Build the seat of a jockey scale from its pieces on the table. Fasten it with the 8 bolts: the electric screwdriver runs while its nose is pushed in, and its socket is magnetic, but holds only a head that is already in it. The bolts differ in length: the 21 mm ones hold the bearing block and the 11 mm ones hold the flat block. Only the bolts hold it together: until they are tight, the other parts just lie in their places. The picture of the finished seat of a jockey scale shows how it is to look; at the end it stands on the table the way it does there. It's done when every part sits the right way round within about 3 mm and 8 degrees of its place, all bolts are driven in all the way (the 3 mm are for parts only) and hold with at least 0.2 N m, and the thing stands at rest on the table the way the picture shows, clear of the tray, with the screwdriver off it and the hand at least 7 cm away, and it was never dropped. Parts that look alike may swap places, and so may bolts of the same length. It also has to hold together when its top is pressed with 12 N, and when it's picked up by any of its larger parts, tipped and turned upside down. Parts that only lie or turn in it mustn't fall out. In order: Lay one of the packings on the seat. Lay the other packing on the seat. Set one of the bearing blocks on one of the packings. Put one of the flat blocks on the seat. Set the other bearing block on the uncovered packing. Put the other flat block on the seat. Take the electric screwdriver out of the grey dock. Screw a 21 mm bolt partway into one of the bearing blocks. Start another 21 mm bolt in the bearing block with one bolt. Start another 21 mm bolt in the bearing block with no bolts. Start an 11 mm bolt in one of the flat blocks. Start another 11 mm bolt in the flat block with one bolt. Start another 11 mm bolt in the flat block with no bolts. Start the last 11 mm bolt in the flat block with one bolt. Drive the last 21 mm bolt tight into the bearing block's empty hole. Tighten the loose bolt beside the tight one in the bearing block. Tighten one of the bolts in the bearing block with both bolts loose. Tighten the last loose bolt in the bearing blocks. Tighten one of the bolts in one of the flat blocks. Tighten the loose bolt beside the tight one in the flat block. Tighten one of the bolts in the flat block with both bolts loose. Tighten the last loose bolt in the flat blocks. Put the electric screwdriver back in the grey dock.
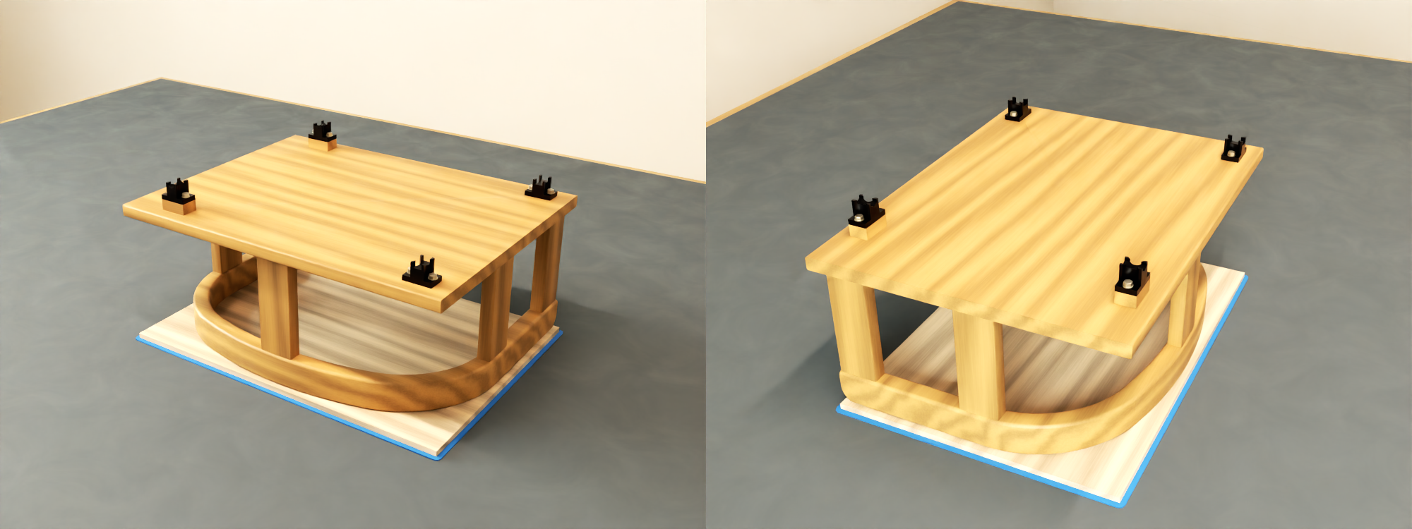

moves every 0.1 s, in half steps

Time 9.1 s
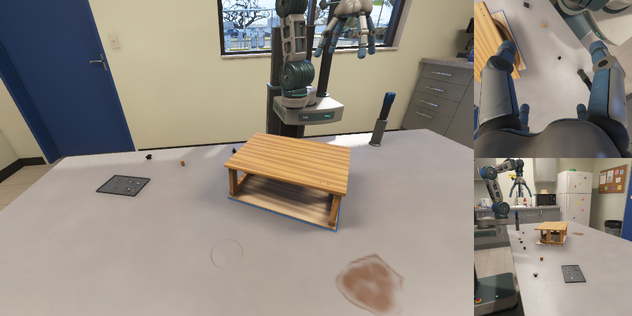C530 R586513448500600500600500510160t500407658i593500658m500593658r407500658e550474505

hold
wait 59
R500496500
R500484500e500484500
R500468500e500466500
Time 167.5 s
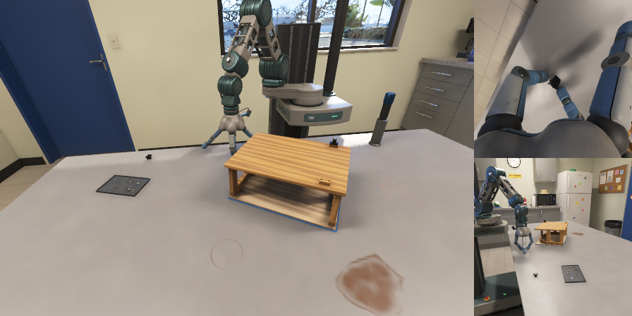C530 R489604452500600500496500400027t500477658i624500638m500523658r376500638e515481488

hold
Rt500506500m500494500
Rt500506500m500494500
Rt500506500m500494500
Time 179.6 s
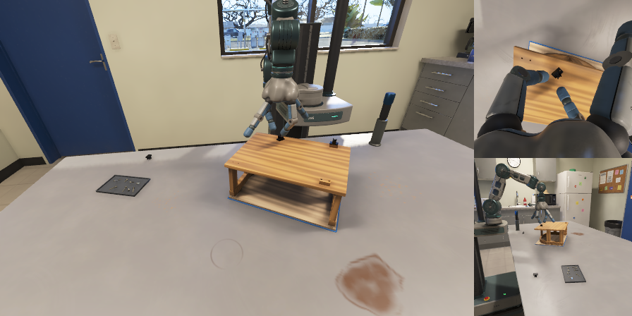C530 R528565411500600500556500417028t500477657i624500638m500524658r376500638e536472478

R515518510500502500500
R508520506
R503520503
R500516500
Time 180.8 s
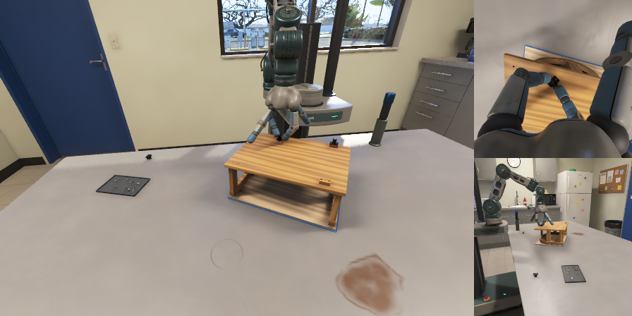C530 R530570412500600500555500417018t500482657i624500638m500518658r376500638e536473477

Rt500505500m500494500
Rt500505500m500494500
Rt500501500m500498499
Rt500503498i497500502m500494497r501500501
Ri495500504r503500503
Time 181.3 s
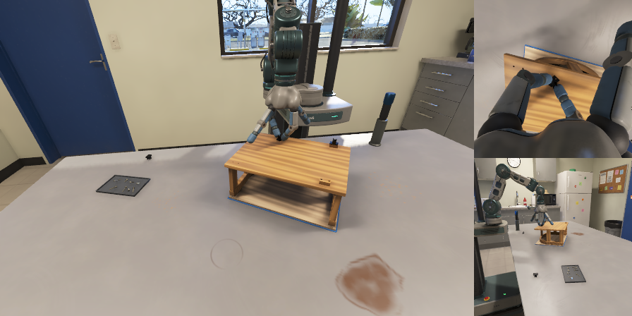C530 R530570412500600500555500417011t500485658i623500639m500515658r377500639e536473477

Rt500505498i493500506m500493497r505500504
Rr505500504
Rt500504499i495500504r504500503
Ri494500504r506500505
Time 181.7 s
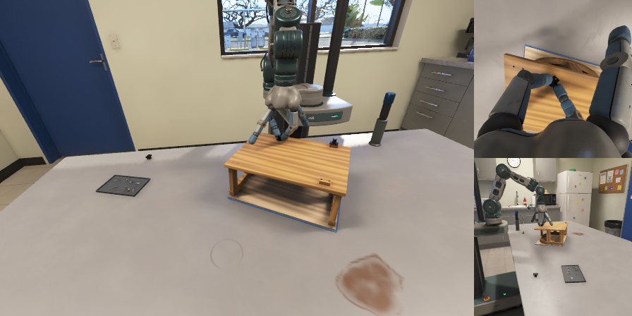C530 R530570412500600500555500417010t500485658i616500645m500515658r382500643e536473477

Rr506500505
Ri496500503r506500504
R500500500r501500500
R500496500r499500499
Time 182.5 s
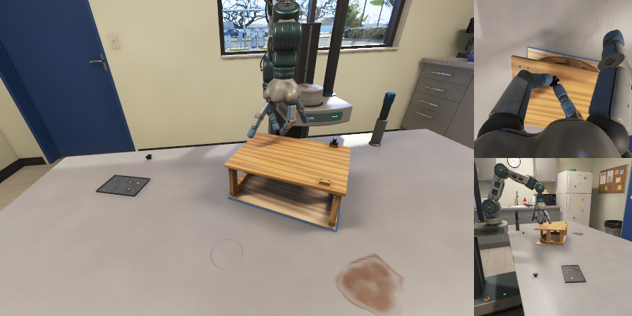C530 R529564413500600500546500411010t500485658i611500648m500515658r389500648e536472480

R452468523500560500500
R442480530502574499500
R439492533502580499500
R440504531500582500500
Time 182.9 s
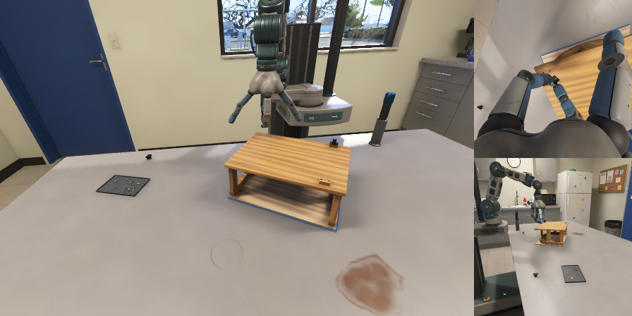C530 R516561420500600500491500400010t500485658i611500648m500515658r389500648e533471485

R445514527500574500500
R460522521500552500500
R476524511500532500500
R491516505500516500500
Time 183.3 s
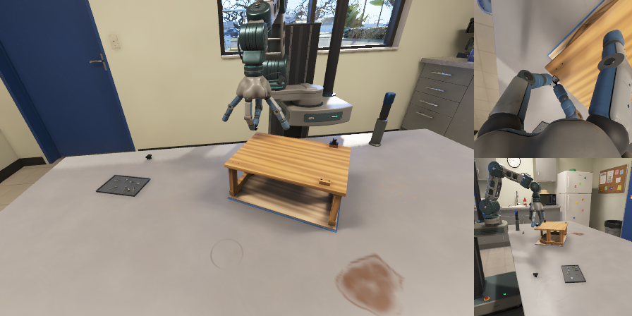C530 R509565424500600500457500410010t500485658i611500648m500515658r389500648e530471486

hold
R500502500
hold
R500500500
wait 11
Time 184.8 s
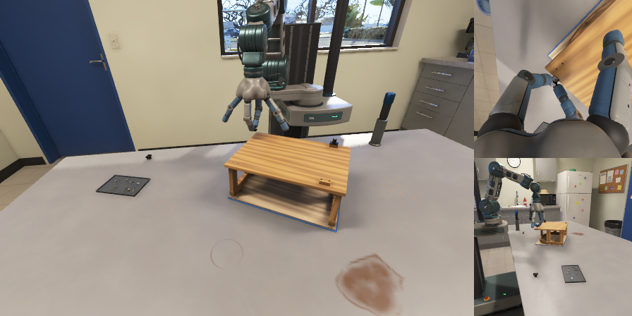C530 R508566424500600500457500410010t500485658i611500648m500515658r389500648e530471486

R504500501
R508502500
R514504498
R517504495
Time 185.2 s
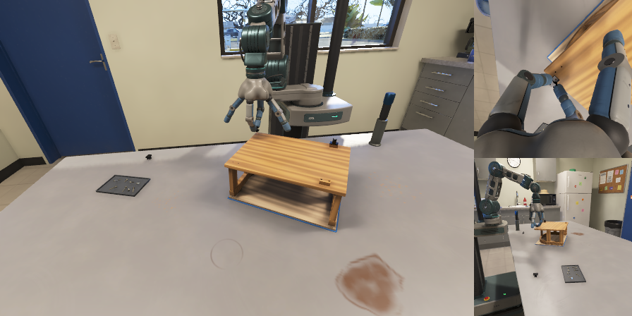C530 R511566424500600500456500410010t500485658i611500648m500515658r389500648e531471486

R519504495
R519504495
R518504497500502500500
R516506498
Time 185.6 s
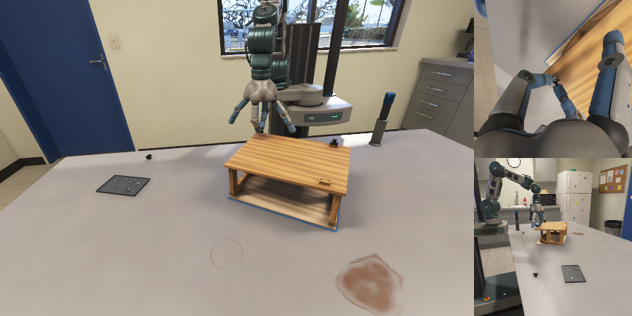C530 R515567423500600500456500410010t500485658i611500648m500515658r389500648e532471485

R510510499
R506512498e496506499
R502510499
R501508502
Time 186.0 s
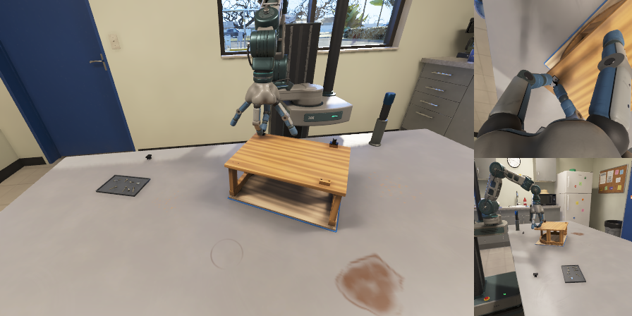C530 R516570423500600500456500410010t500485658i611500648m500515658r389500648e531472485

R500508500
hold
R501502502
hold
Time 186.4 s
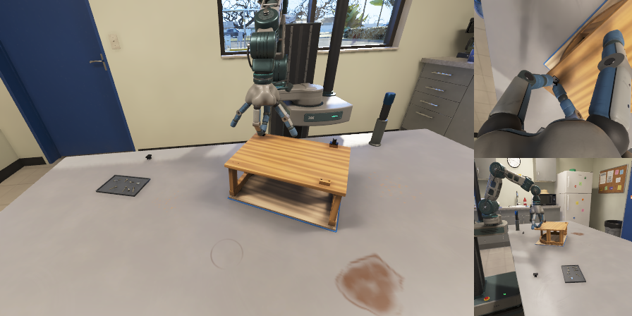C530 R516570423500600500456500410005t500487657i611500648m500512657r389500648e531472485

R500502500
hold
hold
Rm500498499
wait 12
R500500500
R500496500
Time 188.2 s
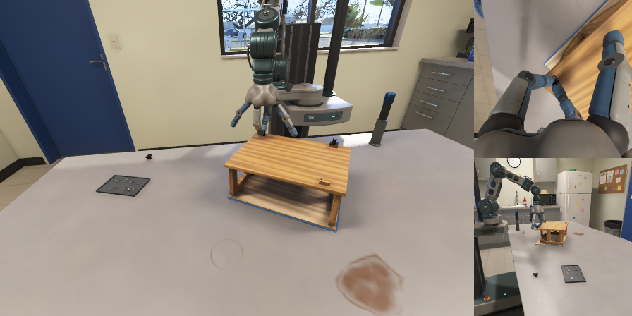C530 R516570423500600500456500410004t500488656i611500648m500511656r389500648e531472485

R500496500
R500496500
hold
R499498498
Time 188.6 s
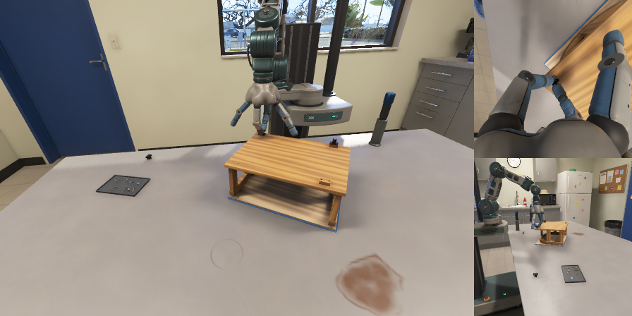C530 R516570423500600500456500410004t500488656i611500648m500510656r389500648e532472485

hold
R499500498
hold
R500502500
R500504500
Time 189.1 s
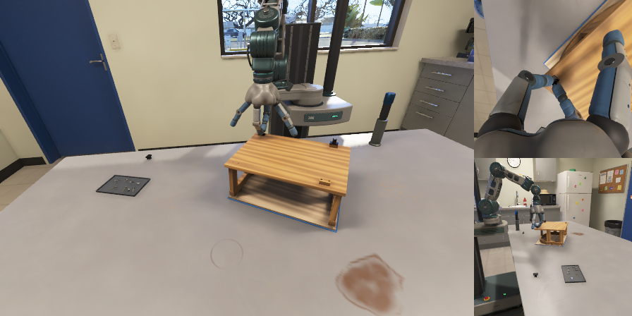C530 R516570423500600500456500410004t500488656i611500648m500510656r389500648e531472485

R500506500
hold
hold
hold
hold
hold
hold
Rm500499500
Rt500502499
hold
hold
hold
Rm500498499
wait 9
Rt500501500m500499500
Rt500499500m500501500
Rt500497500m500503500
Rt500495500m500505500
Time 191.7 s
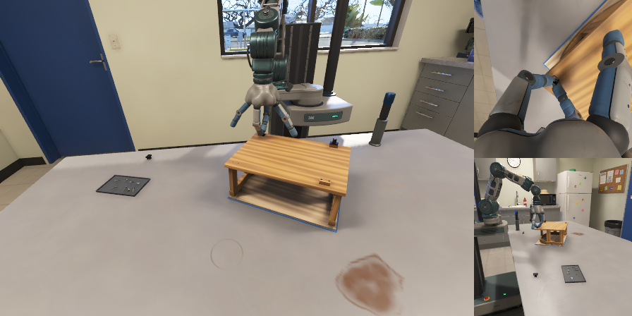C530 R516570423500600500456500410006t500487656i611500648m500512657r389500648e531472484

R500502500t500489500i505500496m500512500r495500497
Rt500490501i509500493m500511501r492500495
Rt500494501i510500492m500508501r492500494
Ri508500494r492500494
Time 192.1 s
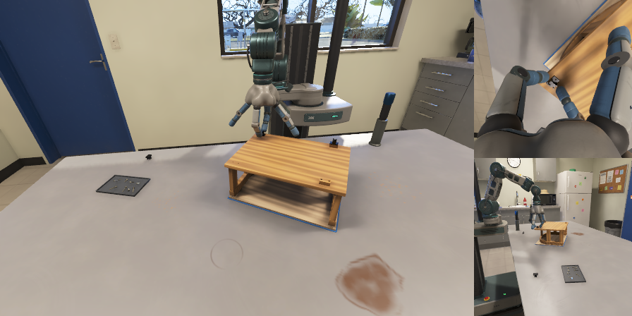C530 R516571423500600500456500410027t500476657i618500643m500522657r382500644e531472484

Ri505500496r494500495
Ri503500497
Rr498500498
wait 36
R500496500
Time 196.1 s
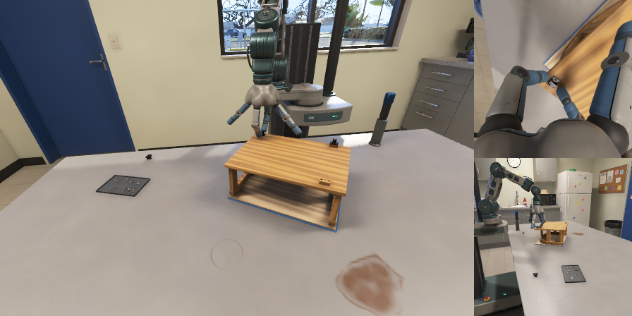C530 R516571423500600500456500410027t500477657i624500638m500523657r376500638e531472484

R500484500
R500466500
R502444499
R502424499
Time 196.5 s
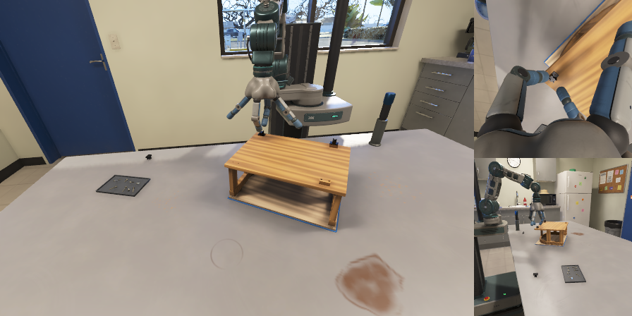C530 R516563423500600500456500410027t500477657i624500638m500523657r376500638e532471487

R502412499
R501410502
R502424499
R499452498
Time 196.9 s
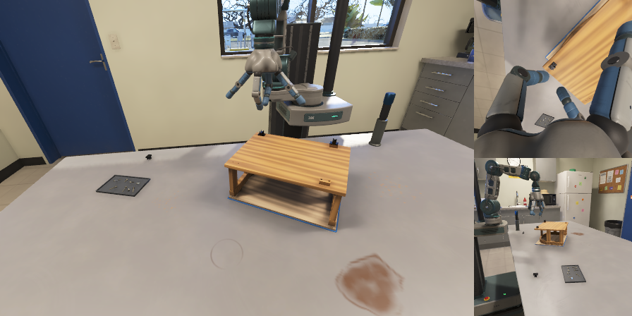C530 R516545423500600499456500410027t500477657i624500638m500523657r376500638e534468492

R499478498
hold
hold
hold
hold
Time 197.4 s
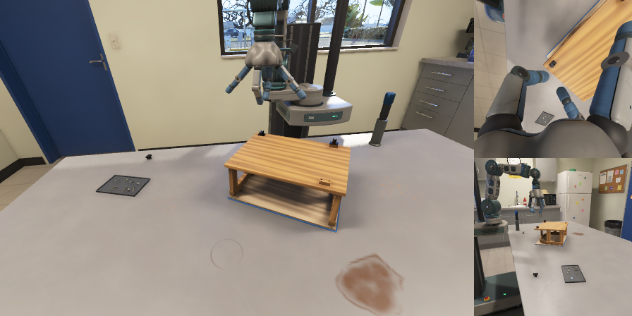C530 R516542422500600500456500410027t500477657i624500638m500523657r376500638e534468492

B499500500
B491500500
B477500500
B465500500
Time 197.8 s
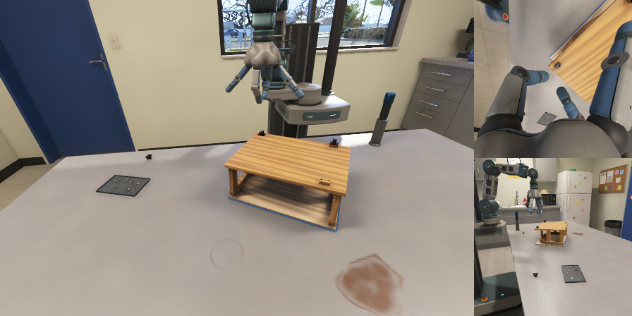C530 R515542429500600500456501410027t500477657i624500638m500523657r376500638e534468496

B463500500
B471500500
B486500500
R499502498 B497500497
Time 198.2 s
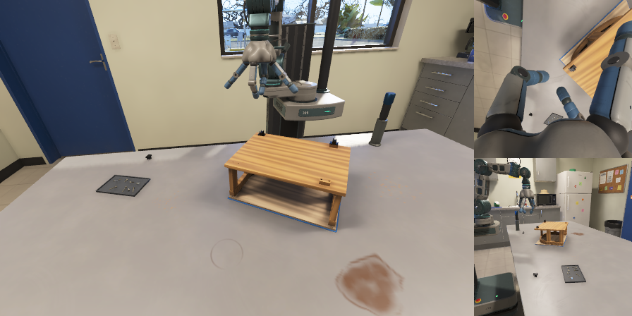C530 R514542440500600500456500410027t500477657i624500638m500523657r376500638e532468509

R496502499 B500500491
R488500508500504500500 B500500483
R479498514500506500500 B500500476
R479500514500506500500 B500500470
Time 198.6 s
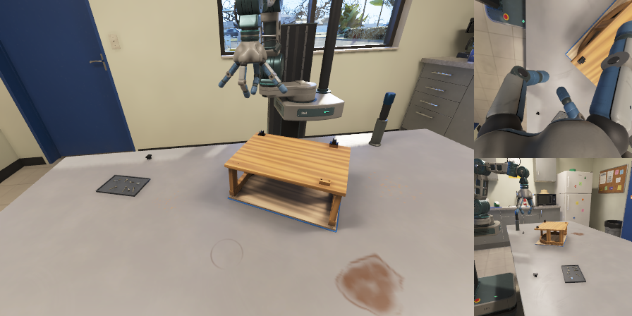C530 R505542445500600500448500414027t500477657i624500638m500523657r376500638e530468512

R481500513500506500500 B500500465
R481500515500506500500 B500500459
R481500515500504500500 B500500453
R481500515500504500500 B501500447
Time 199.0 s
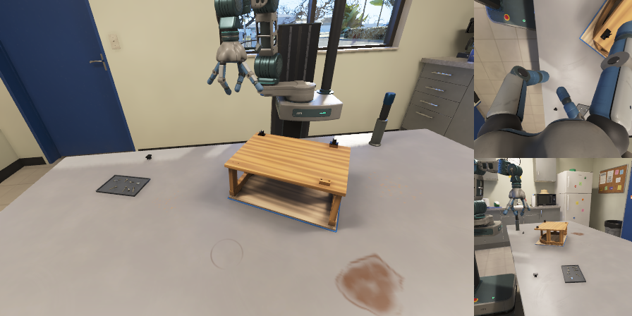C530 R489542459500600500434500425027t500477657i624500638m500523657r376500638e526468519

R483500515500506500500 B500500442
R487500514500506500500 B500500437
R490498517500504500500 B500500434
R490500515500504500500 B500500430
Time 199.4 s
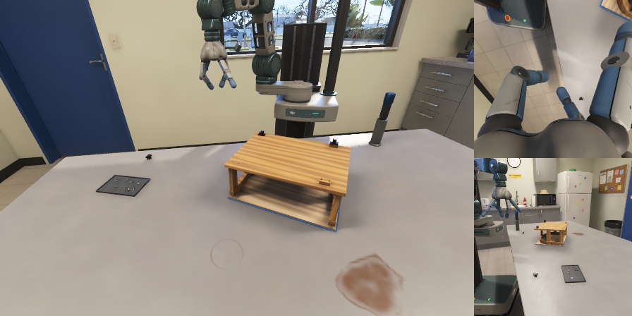C530 R472542482500600500418500442027t500477657i624500638m500523657r376500638e523468531

R491500513501504502500 B500500427
R493500512501504502500 B500500423
R496500509 B500500421
R496500509500502500500 B500500419
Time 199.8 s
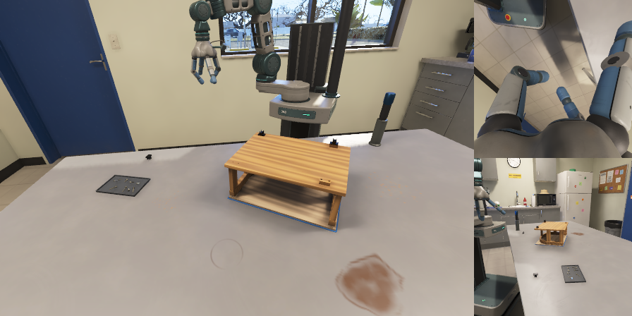C530 R459542512500600500406500466027t500477657i624500638m500523657r376500638e521468545

R498500509 B500500418
R500500506500502500500 B500500418
B500500418
B500500419
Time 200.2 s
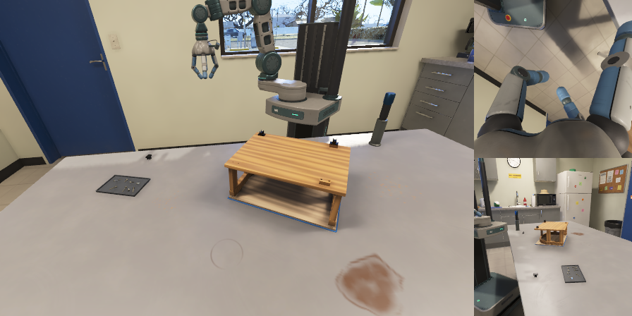C530 R455542543500600500400500492027t500477657i624500638m500523657r376500638e524468559

B500500420
R499498498 B500500421
R499498496 B500500423
R498500492500498500500 B500500427
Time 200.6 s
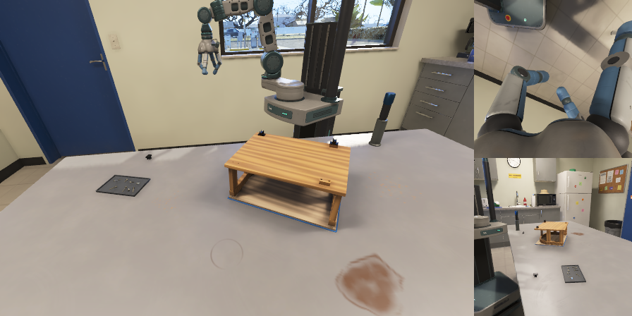C530 R458542572500600500401500516027t500477657i624500638m500523657r376500638e529468571

R499500490 B500500430
R497500488500496500500 B500500434
R496500486 B500500438
R493500483500496500500 B500500443
